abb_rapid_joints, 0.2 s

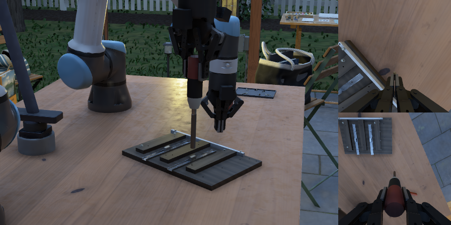R joints 10 -5 100 95 91 -51, 482 -215 1071, 0 -1 -100, 87 -50 0, 31. L joints 14 13 122 134 88 -52, 479 168 821, -2 -2 -100, 91 41 -3, 2. Camera 687 -1263 1324, -23 92 -31, 97 24 0
T_ROB_R: MoveAbsJ [9.6,-5.2,100.3,94.7,90.6,-50.7], vmax, fine, tool0;
T_ROB_R: g_MoveTo 31.2;
T_ROB_L: MoveAbsJ [14.1,12.5,122.1,133.9,88.1,-51.5], vmax, fine, tool0;
T_ROB_L: g_MoveTo 1.6;

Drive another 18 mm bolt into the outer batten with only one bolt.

T_ROB_R: MoveAbsJ [15.6,-1.9,96.9,94.7,90.1,-44.7], vmax, fine, tool0;
T_ROB_R: g_MoveTo 10.0;
T_ROB_L: MoveAbsJ [10.0,11.7,119.6,125.8,81.6,-45.0], vmax, fine, tool0;
T_ROB_L: g_MoveTo 0.3;
